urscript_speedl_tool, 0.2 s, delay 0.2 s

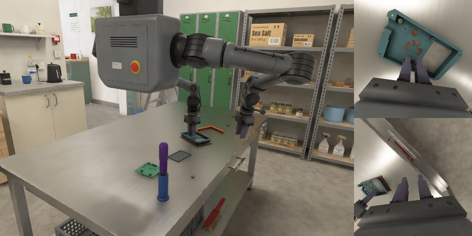R 341 418 1106, -7 98 19, 36 20 -91, 28. L 106 513 1344, 0 100 1, 76 0 -65, 16. Base. Camera 561, 1 29 96, 100 -3 0

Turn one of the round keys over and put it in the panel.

speedl(in_tool([0.000, 0.000, 0.000, 0.00, 0.00, 0.00]), a=5) # right
rq_move(180) # right
speedl(in_tool([0.000, 0.000, 0.017, 0.00, 0.00, 0.00]), a=5) # left
rq_move(219) # left
set_base([0.000, 0.000, 0.00])
